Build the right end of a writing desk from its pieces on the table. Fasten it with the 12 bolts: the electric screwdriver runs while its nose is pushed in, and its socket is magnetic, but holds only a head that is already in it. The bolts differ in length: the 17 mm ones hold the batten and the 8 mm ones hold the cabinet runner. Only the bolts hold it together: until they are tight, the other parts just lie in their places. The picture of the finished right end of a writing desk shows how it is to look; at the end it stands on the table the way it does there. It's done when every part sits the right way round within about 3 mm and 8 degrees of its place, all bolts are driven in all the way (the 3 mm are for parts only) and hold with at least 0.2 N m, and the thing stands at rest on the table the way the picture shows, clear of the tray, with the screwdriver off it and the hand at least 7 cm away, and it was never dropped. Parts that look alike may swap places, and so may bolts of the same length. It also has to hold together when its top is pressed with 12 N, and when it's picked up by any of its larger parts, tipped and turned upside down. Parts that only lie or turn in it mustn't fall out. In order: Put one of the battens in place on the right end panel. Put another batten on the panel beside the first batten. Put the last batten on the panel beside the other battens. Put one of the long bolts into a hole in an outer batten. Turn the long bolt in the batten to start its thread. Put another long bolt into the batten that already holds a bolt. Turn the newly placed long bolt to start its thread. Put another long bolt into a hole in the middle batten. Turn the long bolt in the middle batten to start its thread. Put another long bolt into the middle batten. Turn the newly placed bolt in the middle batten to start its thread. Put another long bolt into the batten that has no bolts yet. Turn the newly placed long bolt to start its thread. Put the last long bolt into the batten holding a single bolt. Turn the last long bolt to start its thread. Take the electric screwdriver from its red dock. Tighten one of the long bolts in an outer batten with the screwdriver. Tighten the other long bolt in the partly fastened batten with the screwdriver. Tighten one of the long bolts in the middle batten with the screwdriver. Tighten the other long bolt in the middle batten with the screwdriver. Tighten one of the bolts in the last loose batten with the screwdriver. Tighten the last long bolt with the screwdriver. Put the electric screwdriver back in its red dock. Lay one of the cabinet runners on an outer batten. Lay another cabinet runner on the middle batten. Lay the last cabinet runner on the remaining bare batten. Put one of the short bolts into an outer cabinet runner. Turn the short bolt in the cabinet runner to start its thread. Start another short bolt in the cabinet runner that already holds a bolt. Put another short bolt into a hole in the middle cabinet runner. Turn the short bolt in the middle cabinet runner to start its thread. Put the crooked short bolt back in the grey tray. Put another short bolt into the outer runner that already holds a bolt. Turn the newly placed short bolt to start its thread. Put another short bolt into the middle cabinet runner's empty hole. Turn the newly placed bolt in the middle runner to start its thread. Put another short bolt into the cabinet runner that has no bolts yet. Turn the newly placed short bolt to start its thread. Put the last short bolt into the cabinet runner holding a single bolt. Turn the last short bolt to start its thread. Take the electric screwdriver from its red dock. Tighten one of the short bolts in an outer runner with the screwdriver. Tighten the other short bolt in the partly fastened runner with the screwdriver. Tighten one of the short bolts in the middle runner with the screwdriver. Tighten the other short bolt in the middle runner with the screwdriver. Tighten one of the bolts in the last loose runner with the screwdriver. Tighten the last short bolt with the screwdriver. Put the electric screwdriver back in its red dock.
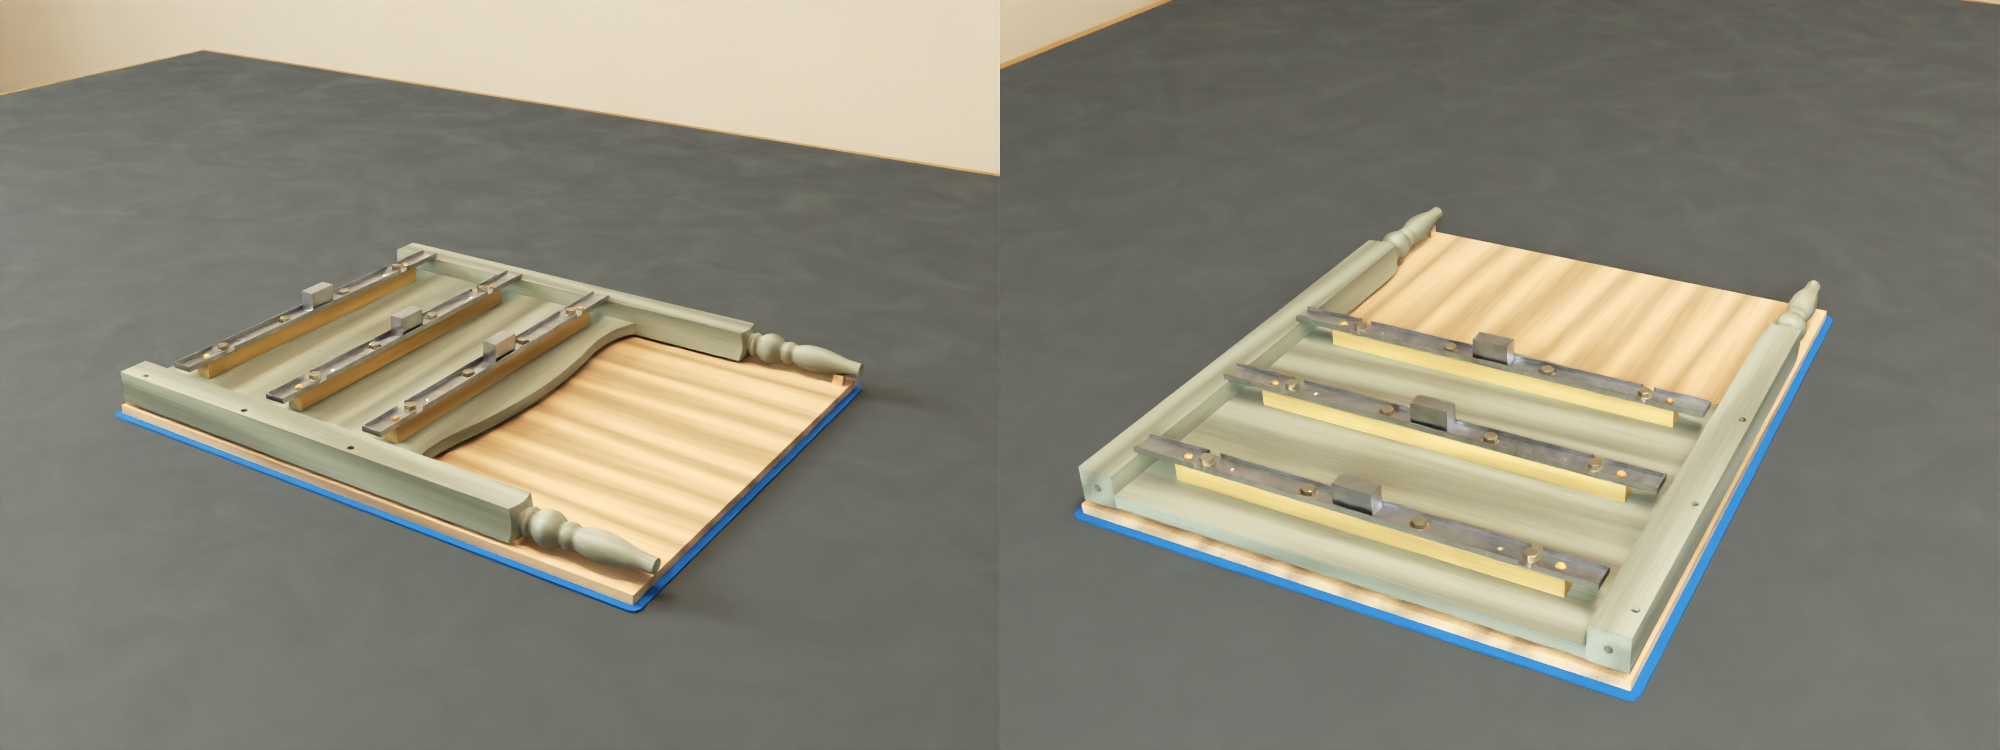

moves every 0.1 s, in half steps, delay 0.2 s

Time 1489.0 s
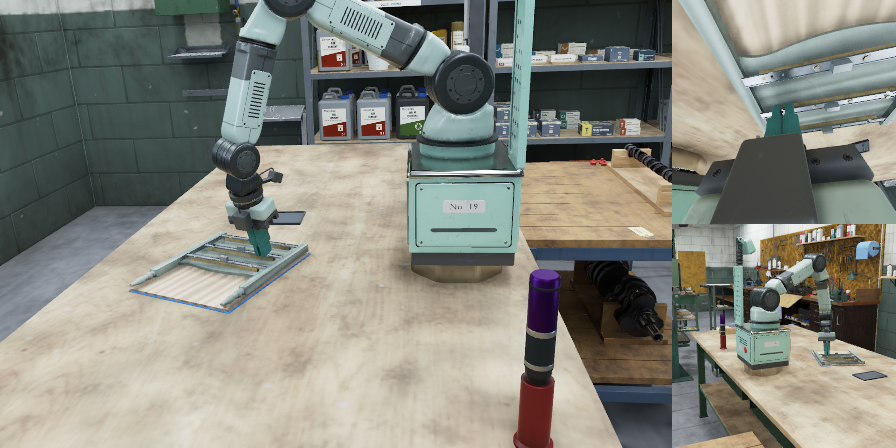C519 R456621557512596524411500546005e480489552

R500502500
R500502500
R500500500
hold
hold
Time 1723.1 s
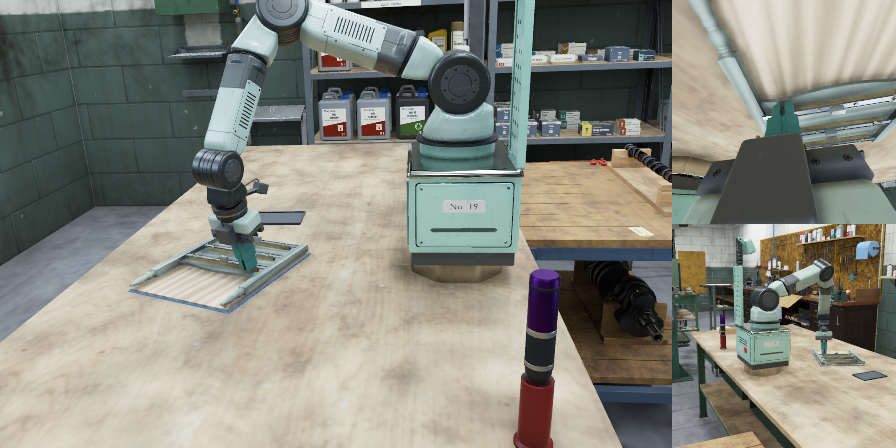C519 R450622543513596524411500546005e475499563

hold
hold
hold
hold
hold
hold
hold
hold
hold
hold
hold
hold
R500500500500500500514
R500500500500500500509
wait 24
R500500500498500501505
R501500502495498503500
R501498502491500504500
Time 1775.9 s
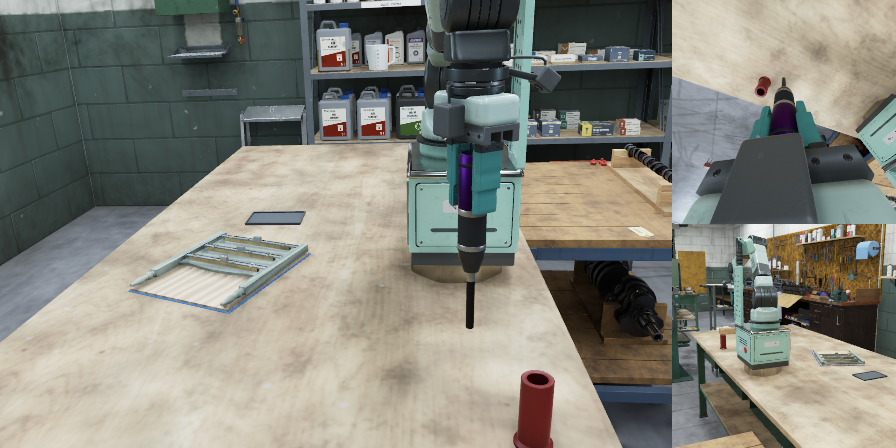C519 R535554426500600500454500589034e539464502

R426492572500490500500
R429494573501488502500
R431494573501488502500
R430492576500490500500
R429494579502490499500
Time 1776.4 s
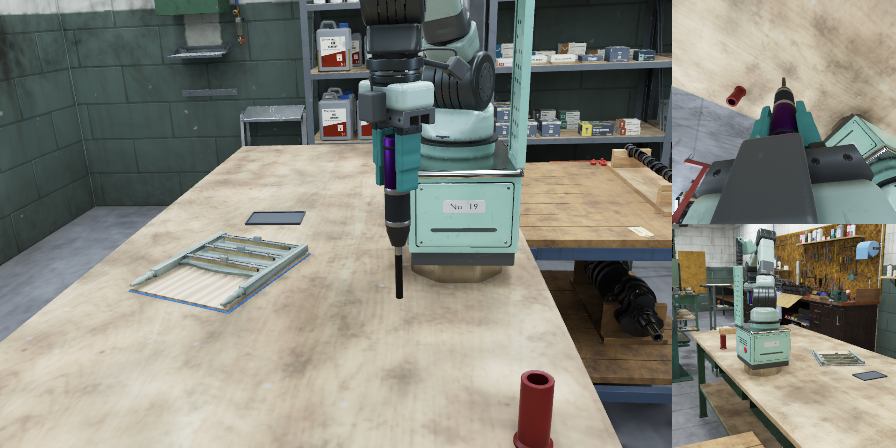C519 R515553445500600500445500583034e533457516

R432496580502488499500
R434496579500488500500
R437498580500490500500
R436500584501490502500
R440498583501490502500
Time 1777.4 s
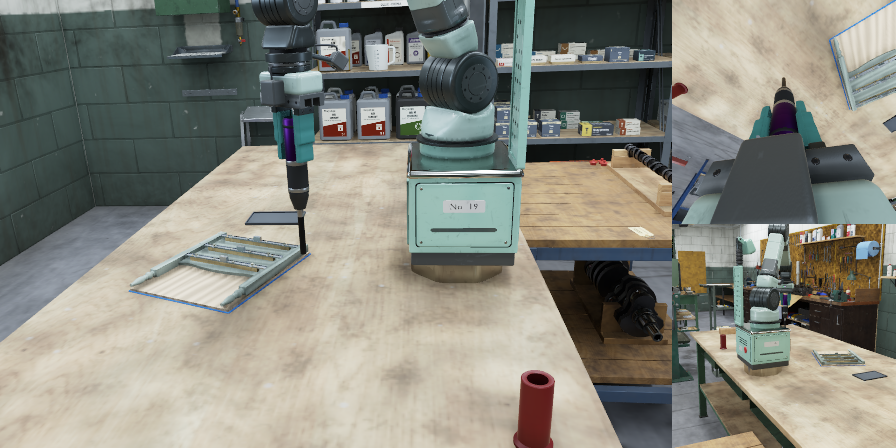C519 R479553492501600500428500570034e527450539

R450506589501490502500
R453508587501488502500
R453510590500488500500
R453510590500488500500
R454514589500488500500
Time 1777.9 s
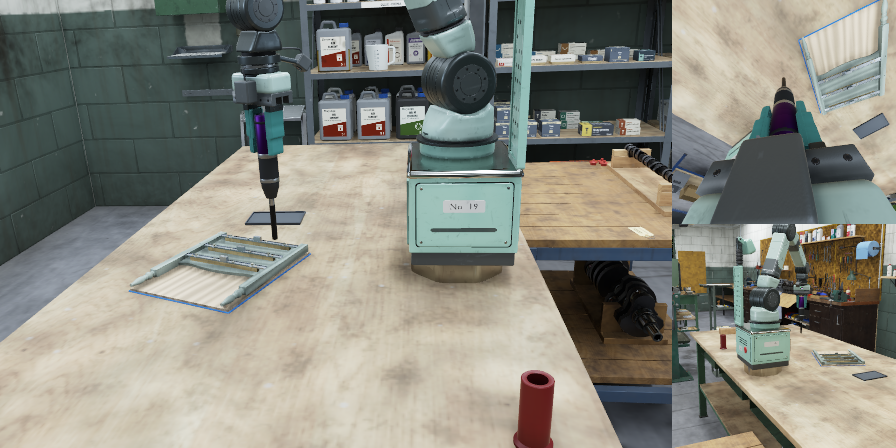C519 R465556515500600500421500562034e524450547

R458518587500488500500
R464522582502488499500
R467524574503488501500
R474526557501490502500
R479528548500490500500
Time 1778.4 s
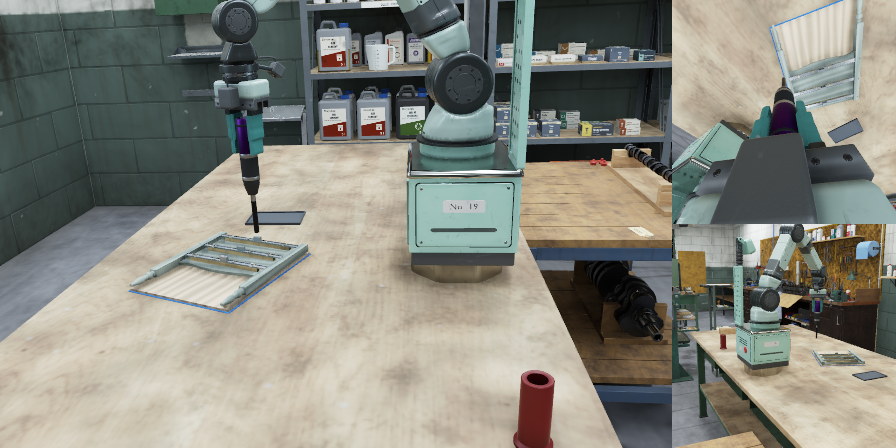C519 R455561535500600500415500553034e517453555

R486524536500492500500
R490520525500494500500
R494516514500496500500
R495514509500496500500
R500512504
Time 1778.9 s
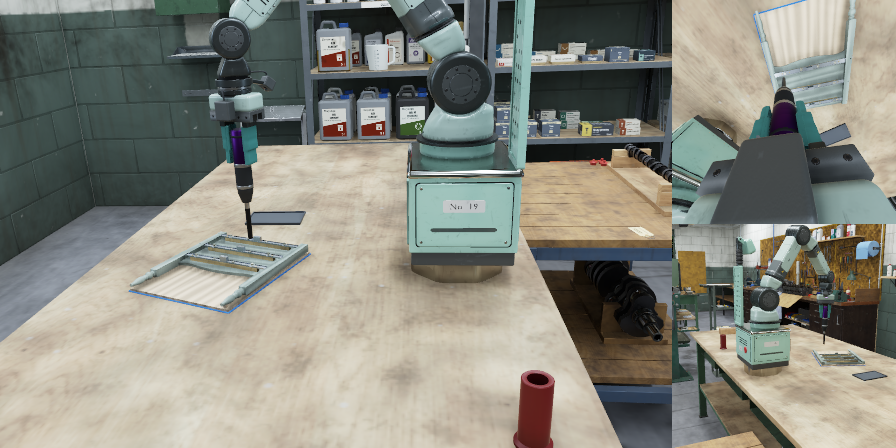C519 R451568544500600500412500547034e512456559

R501508502500498500500
R500504500
hold
R500498500
hold
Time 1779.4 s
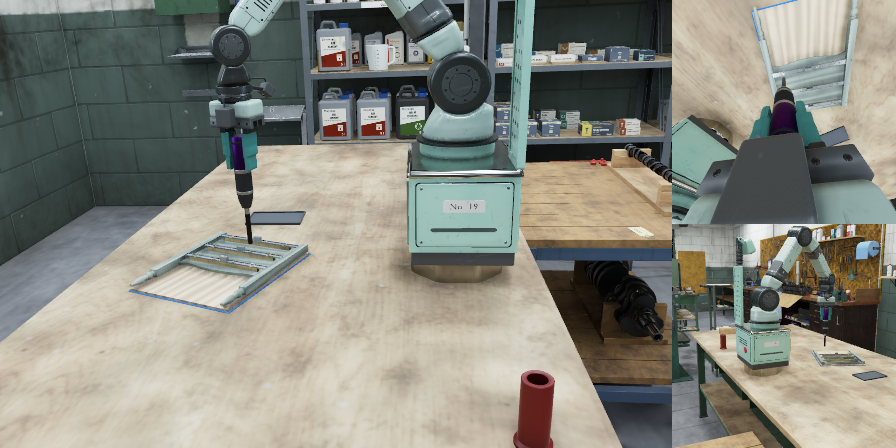C519 R451570545500600500411500546034e510457559

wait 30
R500504500
R499514498
R498524496
R501528497
R502526499
R502520499
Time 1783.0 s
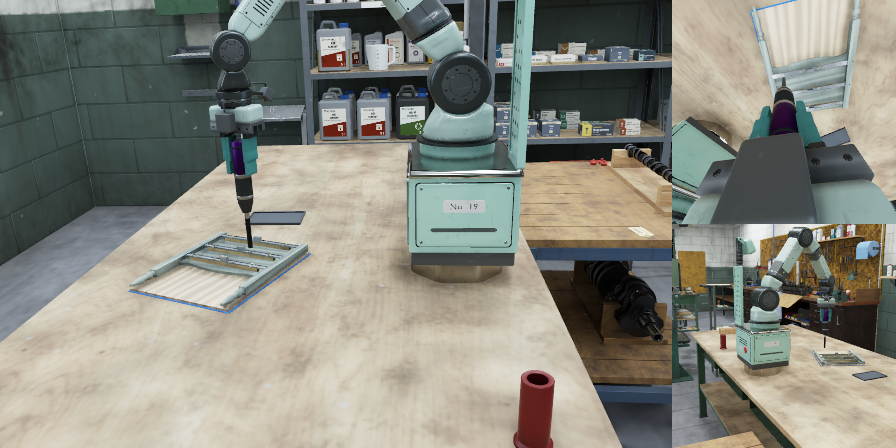C519 R451574544500600500411500546034e507459559

R500516500
R500510500
R500508500
R500506500
hold
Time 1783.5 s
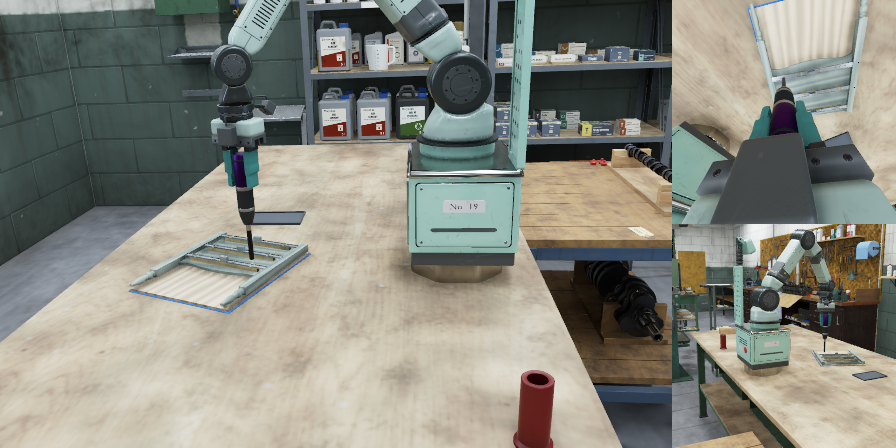C519 R451579544500600500411500546034e504461559

hold
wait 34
R498500501
R499502503
R499504503
hold
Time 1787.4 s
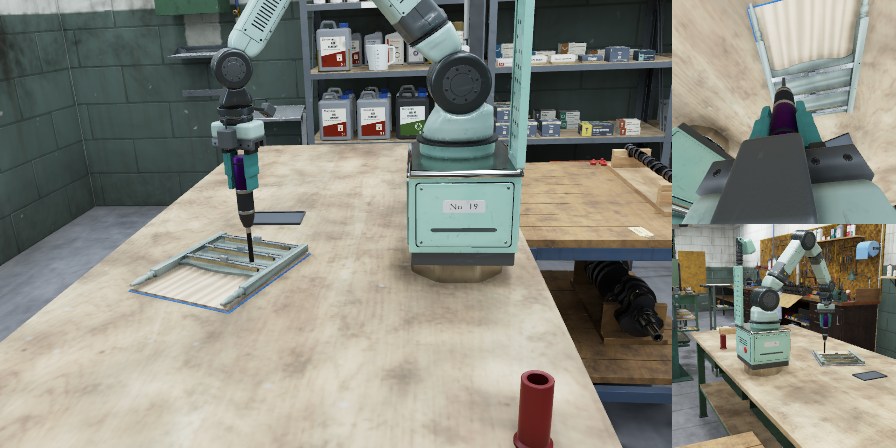C519 R451581545500600500411500546034e504461559

R500502500
R500502500
R500502500
R500498500
hold
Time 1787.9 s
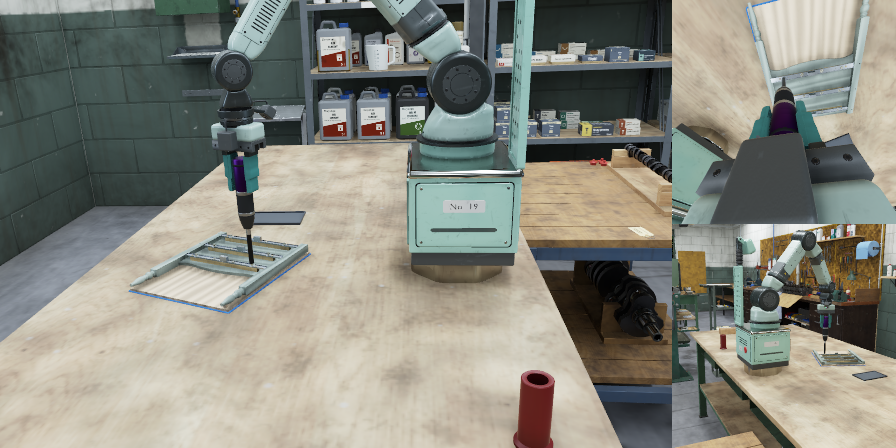C519 R451581545500600500411500546034e503462559

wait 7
R500502500
R500506500
R502508499
R502508499
hold
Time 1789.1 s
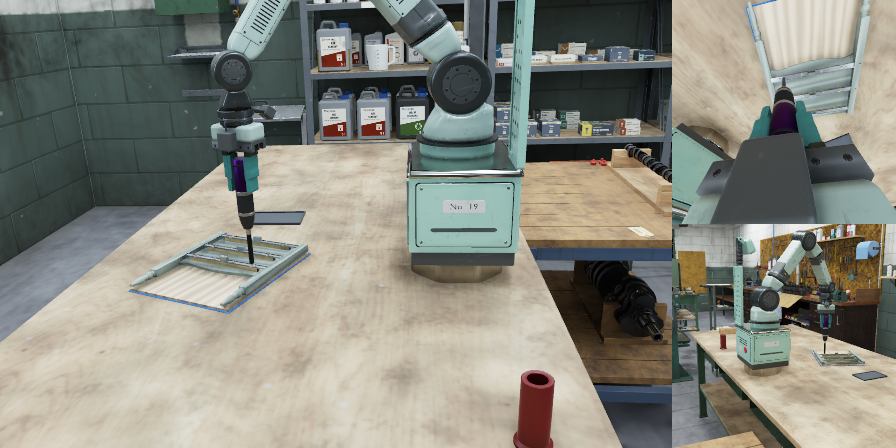C519 R451582545500600500411500546034e503462559

R501508502
hold
R501506502
R500506500
R500508500
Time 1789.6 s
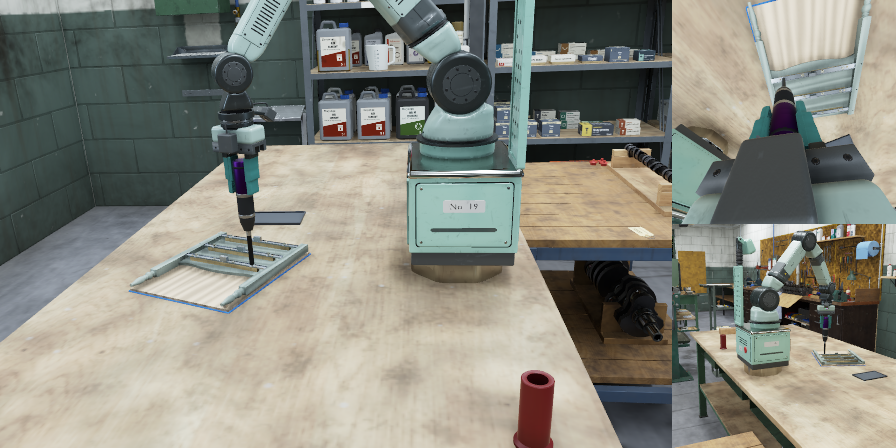C519 R451582545500600500411500546034e503462559

hold
R501508502
hold
hold
R502508499
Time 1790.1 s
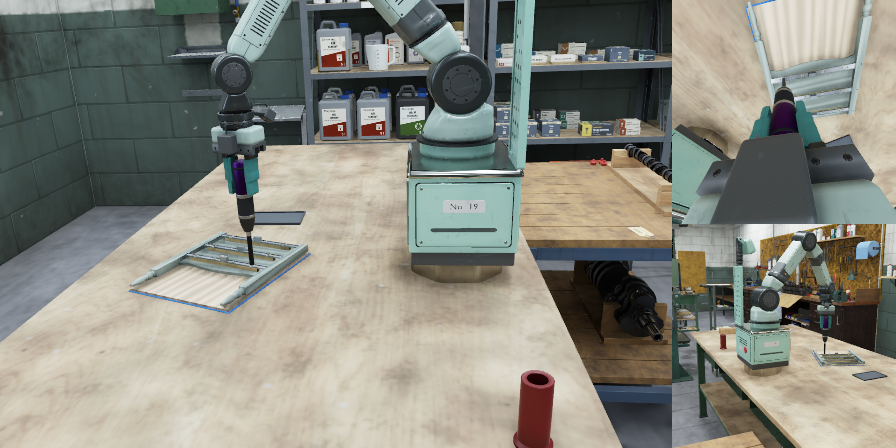C519 R451583545500600500411501546034e502462559

hold
R501508502
R501508502
hold
hold
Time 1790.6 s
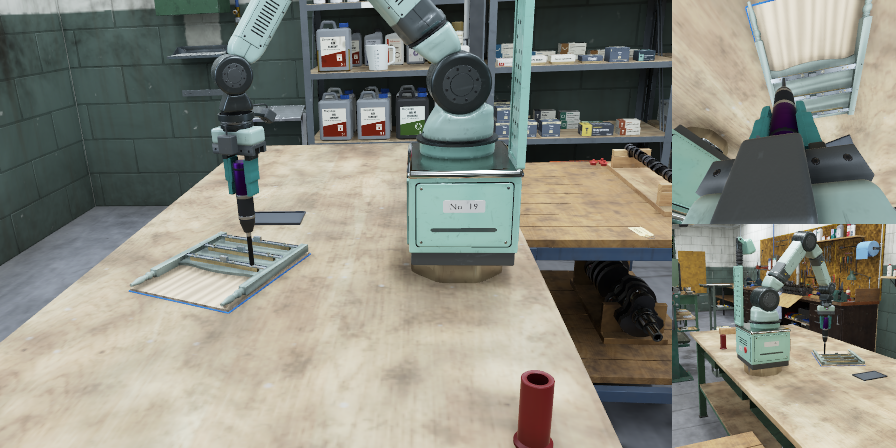C519 R451583545500600500411500546034e502463559

R501508502
R501510502
hold
hold
hold
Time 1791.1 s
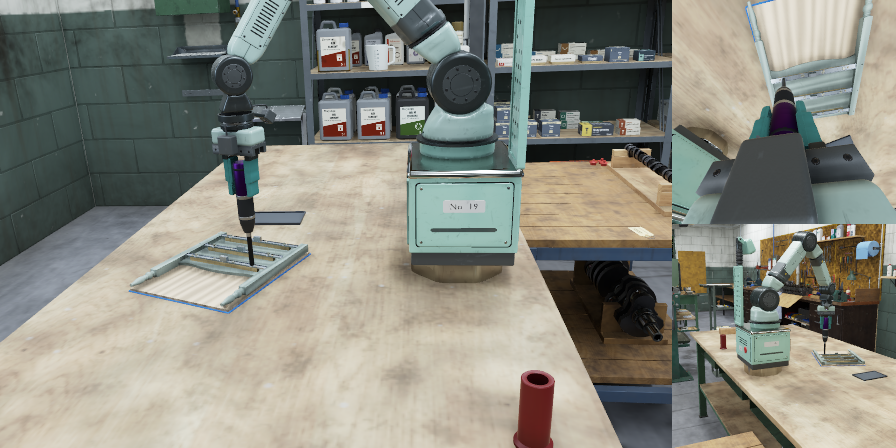C519 R451583545501600500411501546034e502463559

hold
hold
hold
hold
hold
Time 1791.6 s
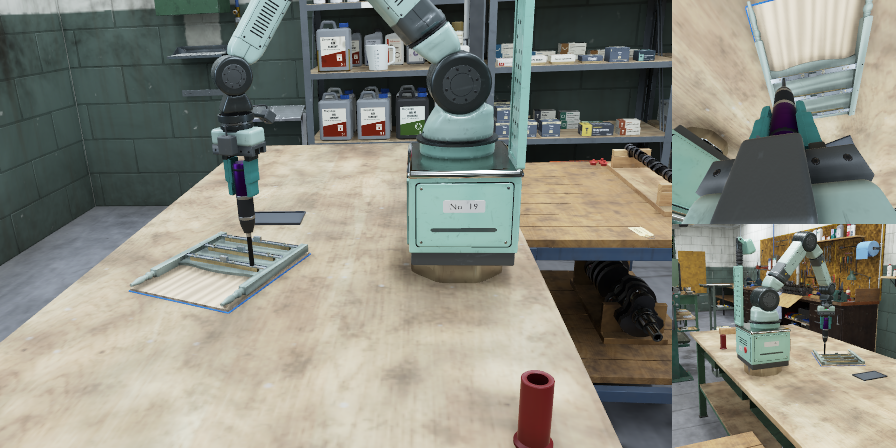C519 R451584545500600500411501546034e502463559

R502508499
hold
R501510502
R501508502
hold
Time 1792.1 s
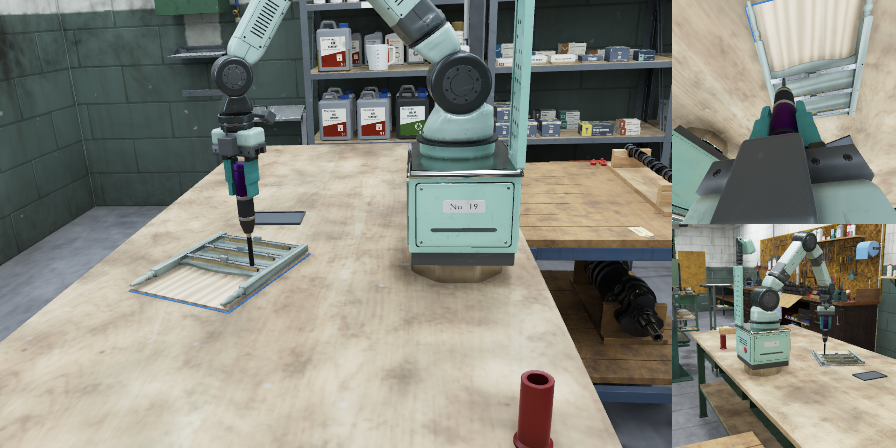C519 R451584544500600500411500546034e502463559

hold
hold
R501510502
hold
hold
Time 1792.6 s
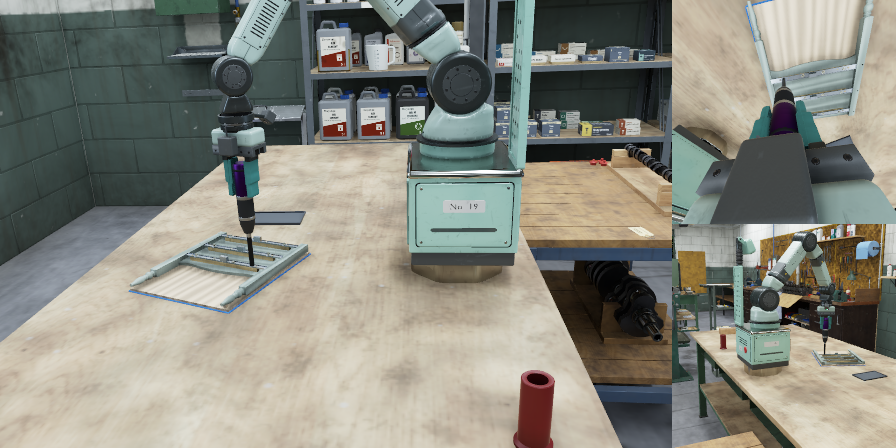C519 R451584545500600500411500546034e502463559

R502508499
hold
hold
R501508502
Re492506515
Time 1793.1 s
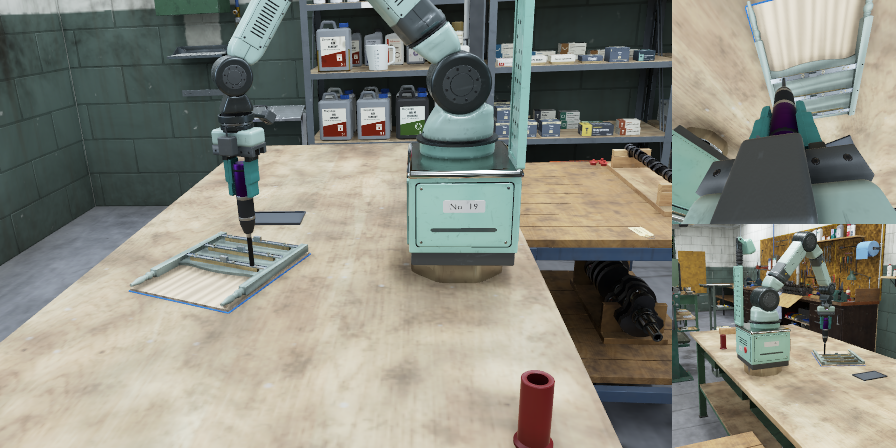C519 R451584544500600500411500546034e502463558

hold
hold
hold
hold
hold
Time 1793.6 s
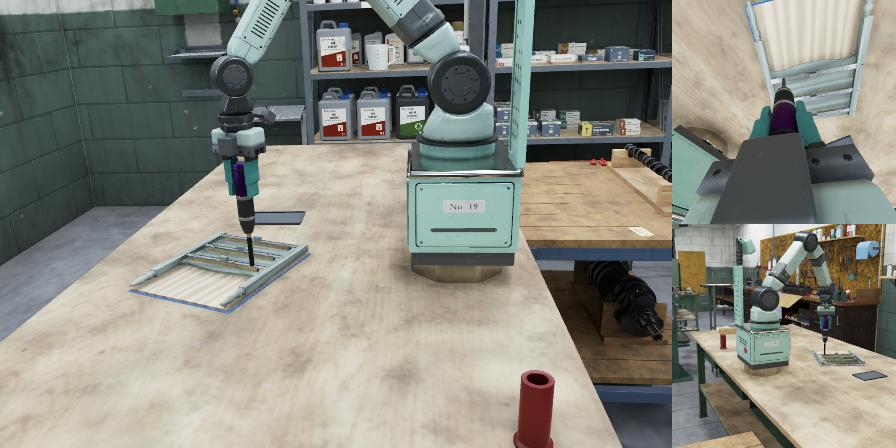C519 R451584545500600500411500546034e502463560

hold
hold
hold
hold
hold
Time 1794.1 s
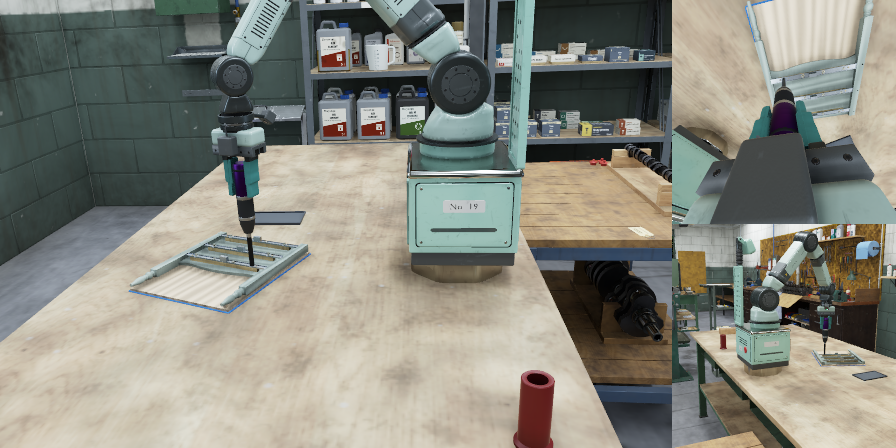C519 R451584545500600500411500546034e502463560

hold
hold
hold
hold
hold
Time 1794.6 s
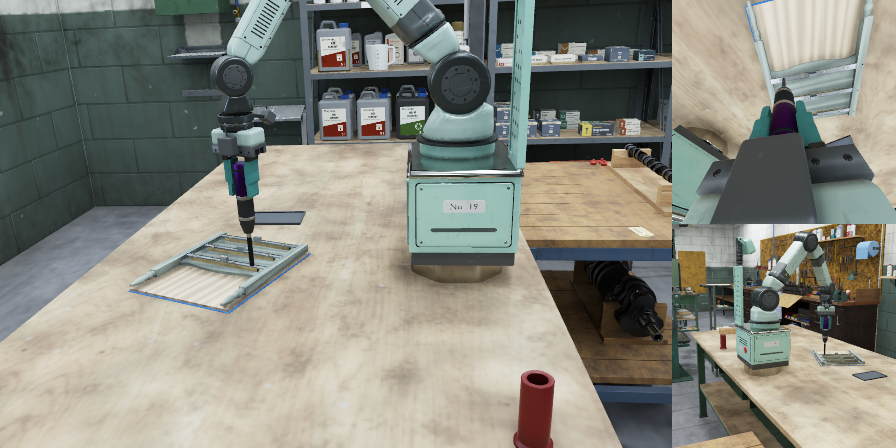C519 R451584545500600500411500546034e502463560

hold
hold
hold
hold
hold
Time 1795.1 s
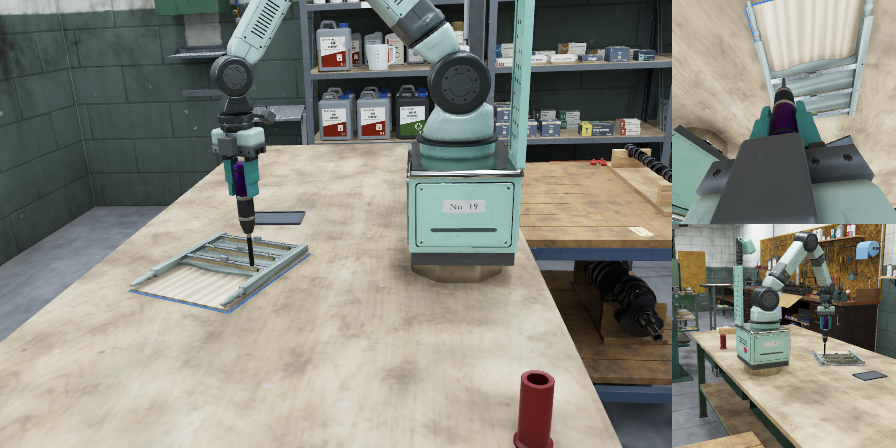C519 R451584545500600500411500546034e502463560

hold
hold
hold
hold
hold
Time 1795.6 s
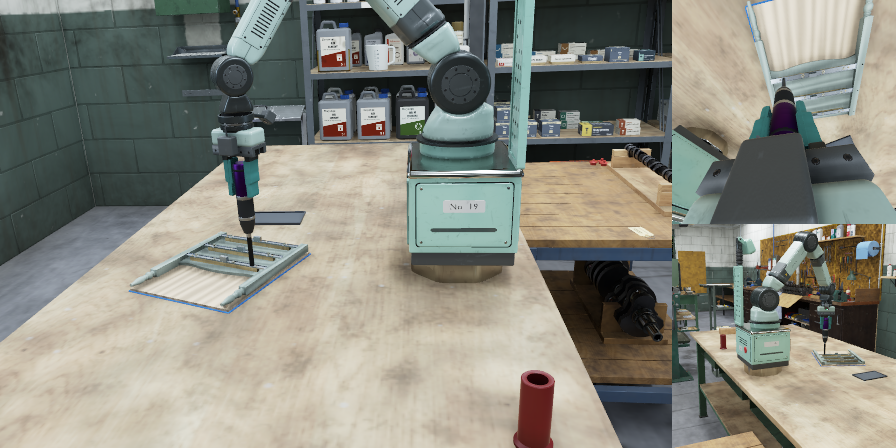C519 R451584545500600500411500546034e502463560

hold
hold
hold
hold
hold
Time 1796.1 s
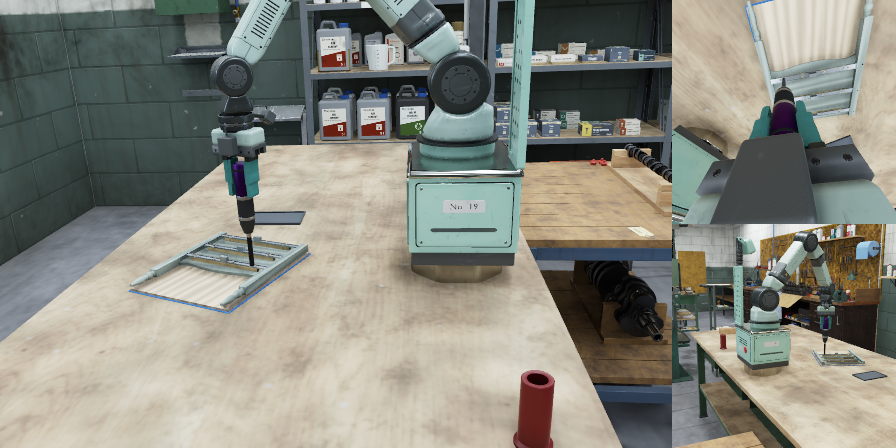C519 R451584545500600500411500546034e502463560

hold
hold
hold
hold
hold
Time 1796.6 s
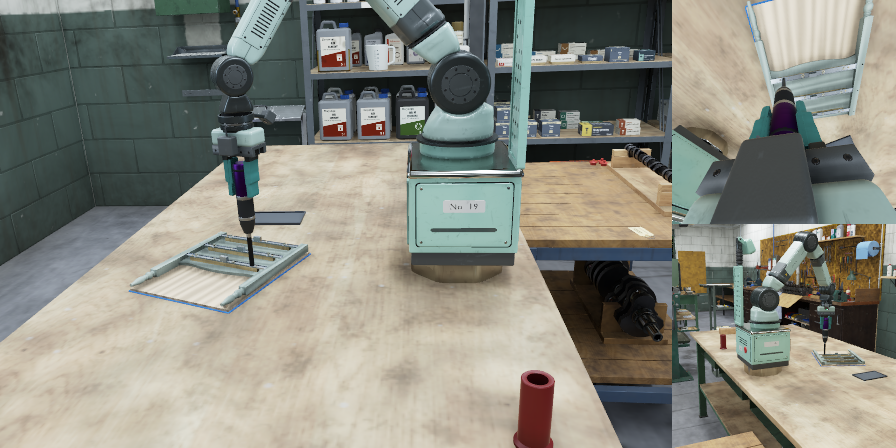C519 R451584545500600500411500546034e502463560

hold
hold
hold
hold
hold
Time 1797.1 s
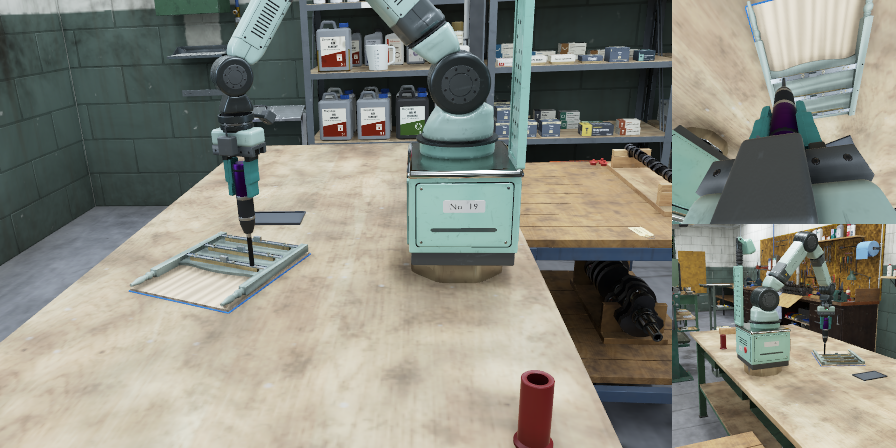C519 R451584545500600500411500546034e502463560

hold
hold
hold
hold
hold
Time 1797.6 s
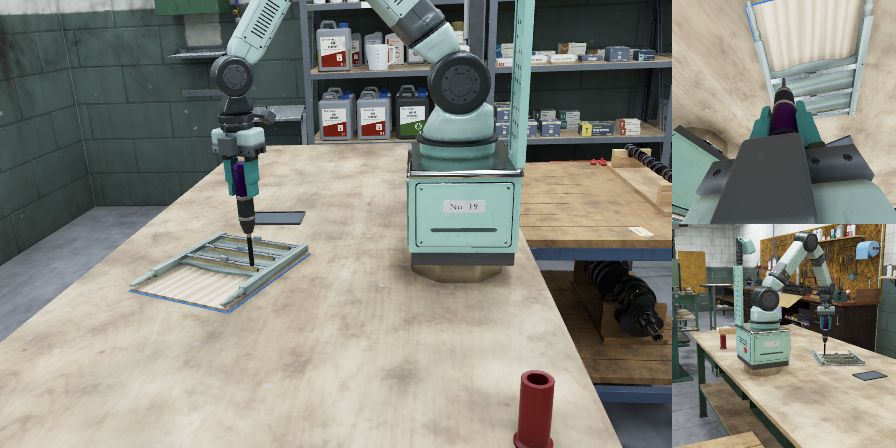C519 R451584545500600500411500546034e502463560

hold
hold
hold
hold
hold
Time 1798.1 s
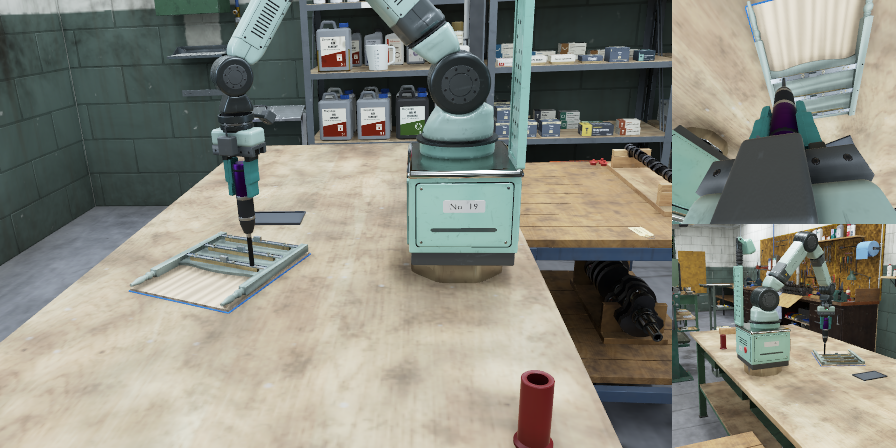C519 R451584545500600500411500546034e502463560

hold
hold
hold
hold
hold
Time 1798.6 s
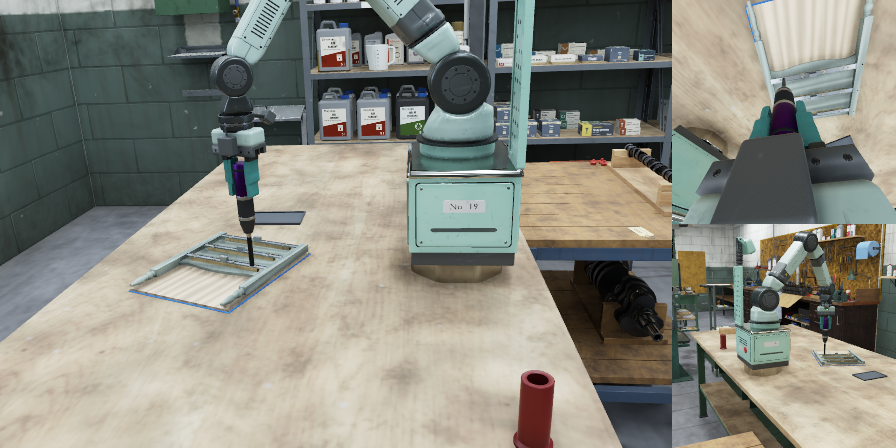C519 R451584545500600500411500546034e502463560

hold
hold
hold
hold
hold
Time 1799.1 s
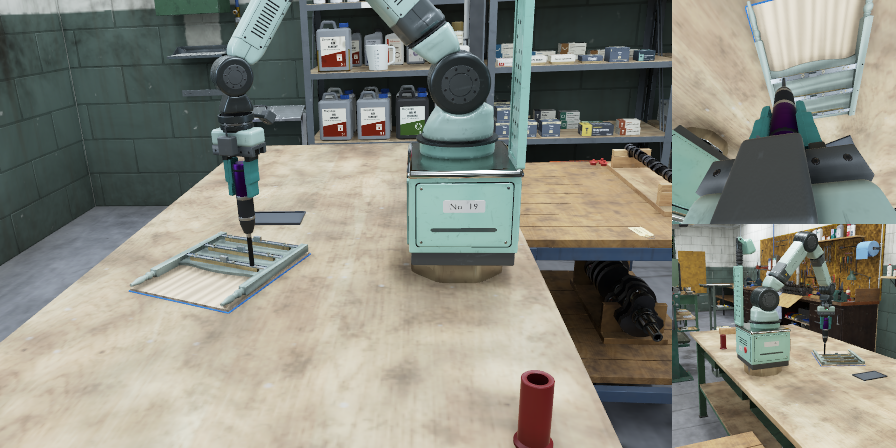C519 R451584545500600500411500546034e502463560

hold
hold
hold
hold
hold
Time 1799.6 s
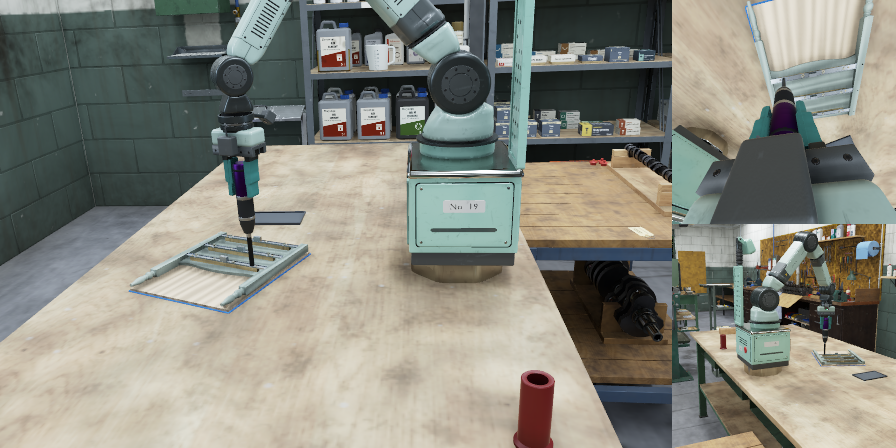C519 R451584545500600500411500546034e502463560

hold
hold
hold
hold
hold
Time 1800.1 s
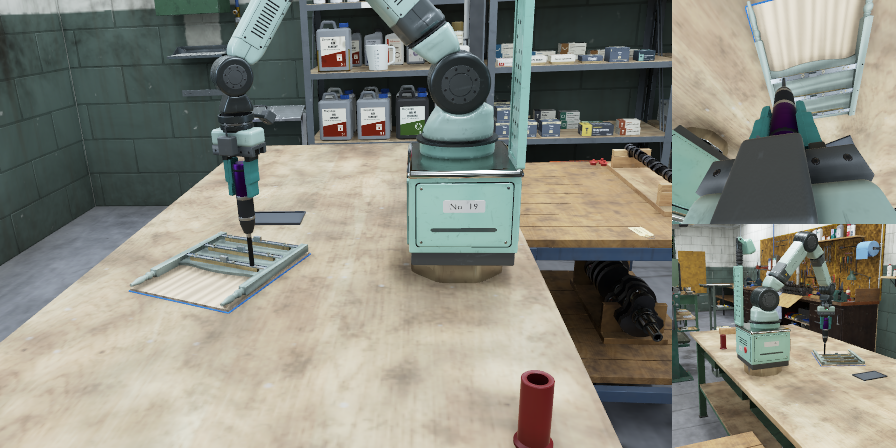C519 R451584545500600500411500546034e502463560

hold
R503498501
R501486502
R492472506
R475458512
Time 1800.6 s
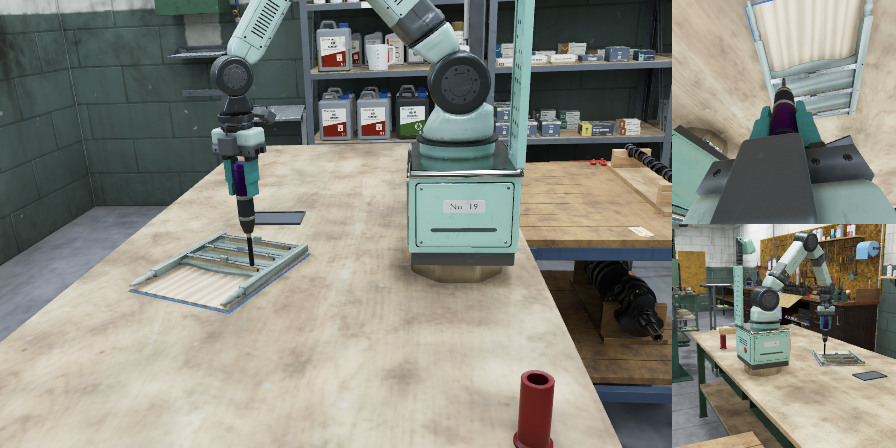C519 R451583545500600500411500546034e502462561

R450462525
R427478538
R419492544
R421498543
R428504535
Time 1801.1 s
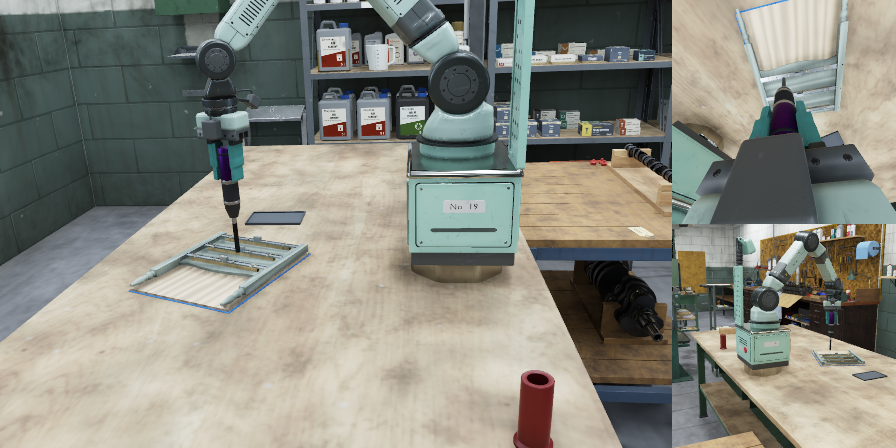C519 R439576551501600500411501546034e499466565

R437506531
R450506525
R463506520
R474508515
R481508511
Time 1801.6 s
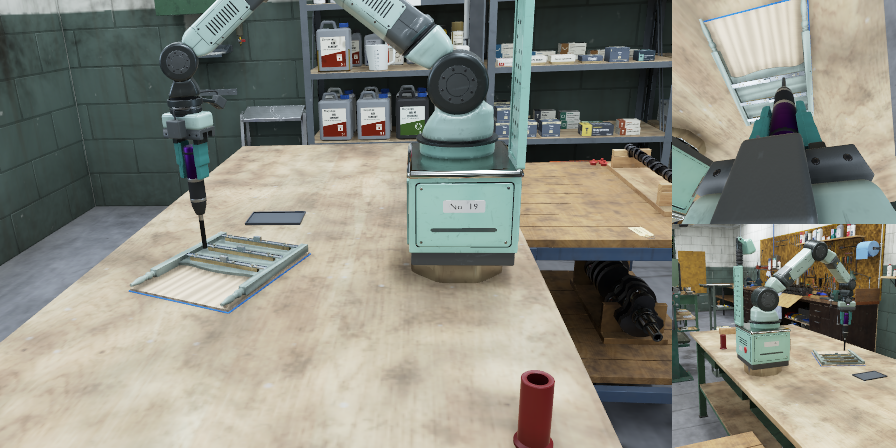C519 R422577559501600500411500546034e490476568

R487508506
R494506505
R496504502
R498504501
hold
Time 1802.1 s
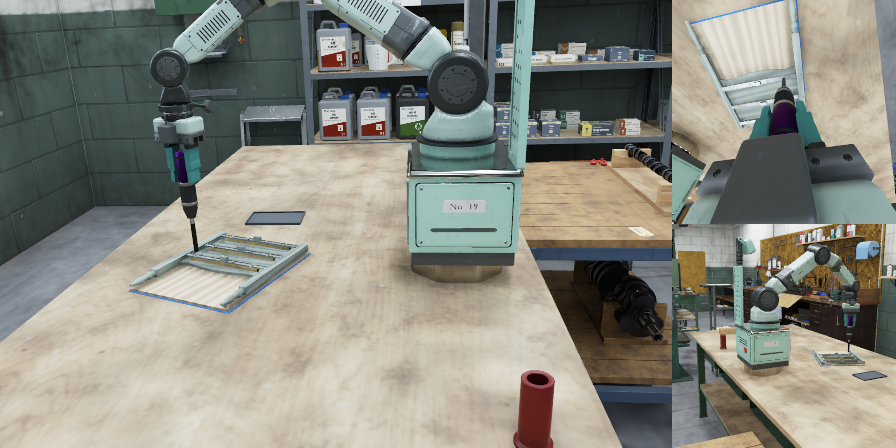C519 R418580561500600500411500546034e487479569

R500500500
hold
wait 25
R500500500
hold
R500502500
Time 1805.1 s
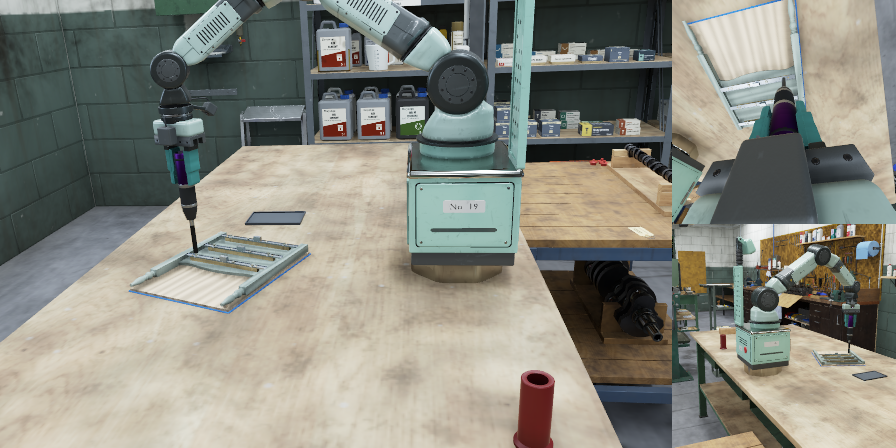C519 R418581561500600500411500546034e487479569

R500502500
R501502502
R500502500
hold
R500498500
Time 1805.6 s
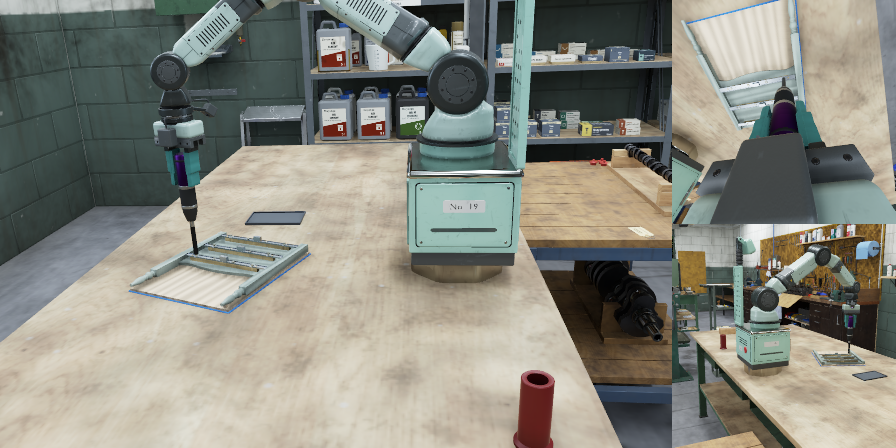C519 R418582561500600500411500546034e487480569

hold
hold
hold
hold
hold
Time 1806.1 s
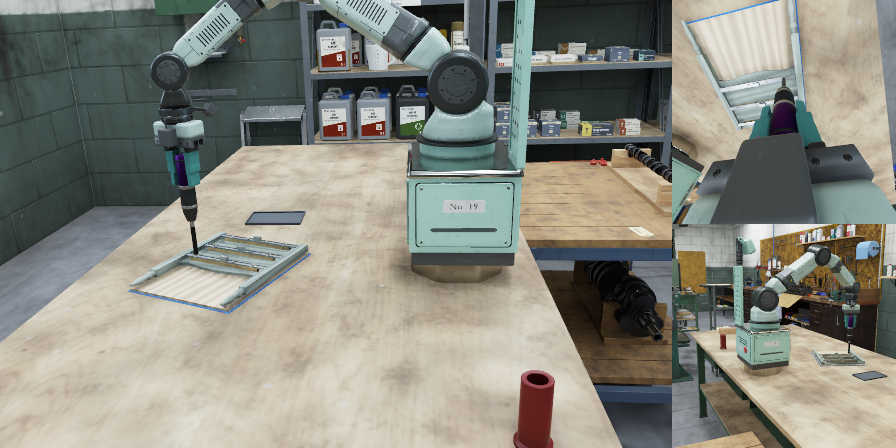C519 R418582561500600500411500546034e487480569

hold
hold
R500500500
R500504500
R500508500
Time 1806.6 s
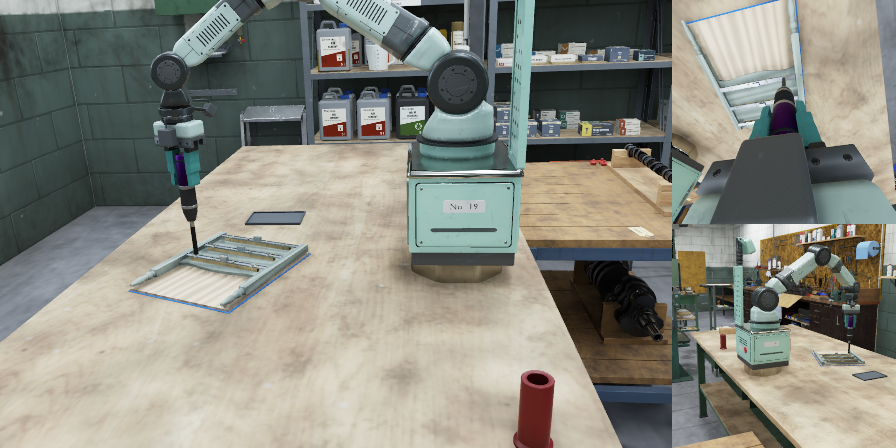C519 R418582561500600500411500546034e487480569

R500510500
hold
R501508502
R501508502
R500508500
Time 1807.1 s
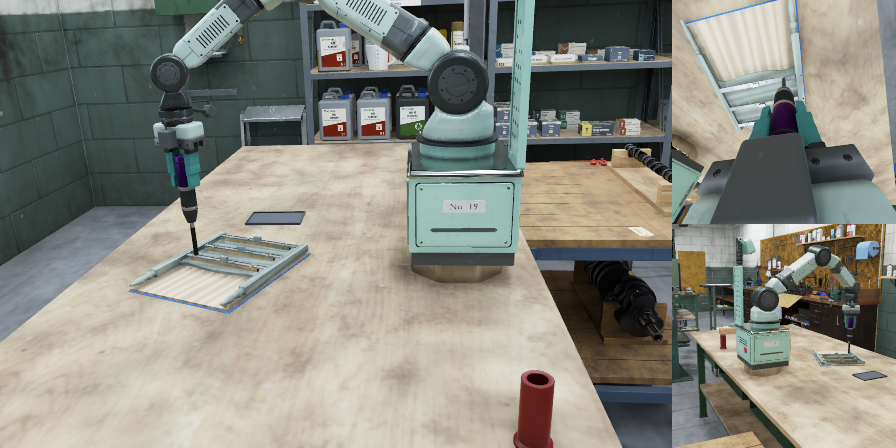C519 R418582561501600500411500546034e486480569

R500508500
R500508500
hold
R500510500
hold
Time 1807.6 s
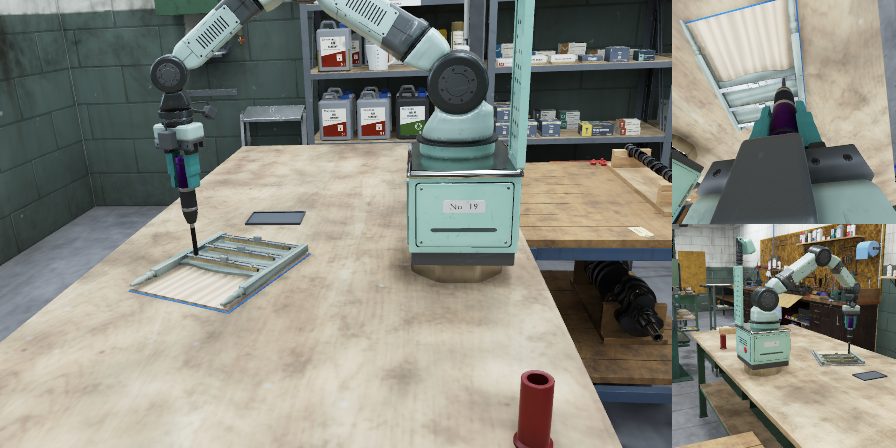C519 R418583561501600500411501546034e486481569

hold
hold
R503510501
hold
hold
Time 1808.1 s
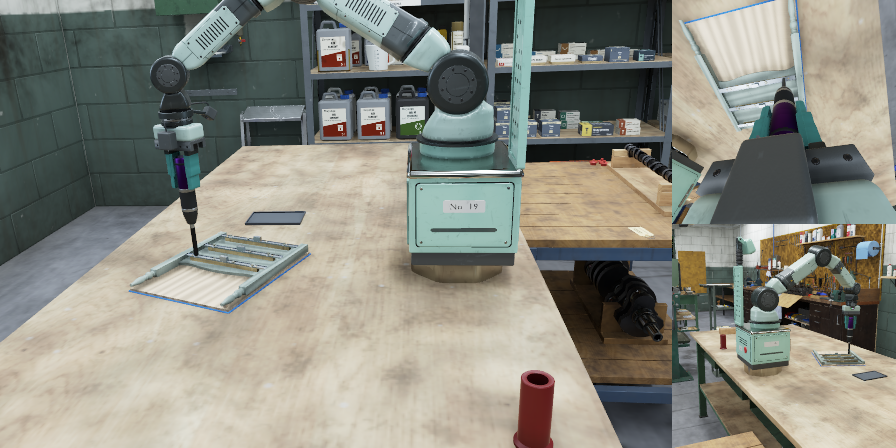C519 R418583561500600500411500546034e486481569

R500510500
hold
hold
hold
hold
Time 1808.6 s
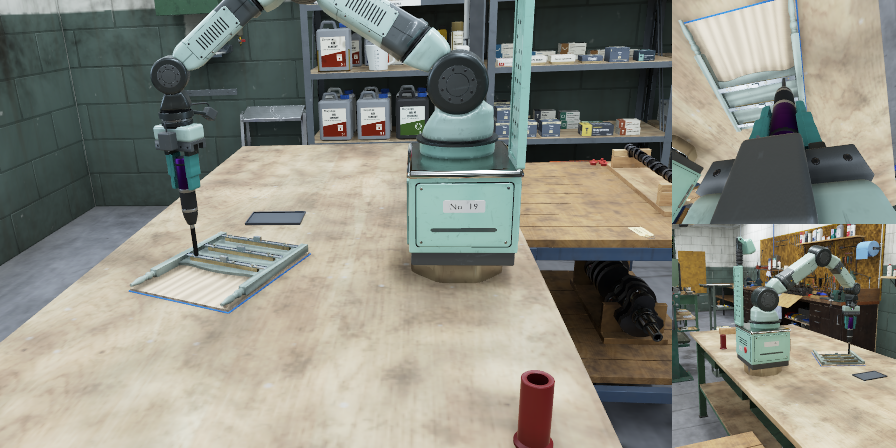C519 R418584561501600500411501546034e486481569

hold
R500510500
hold
hold
R503510501
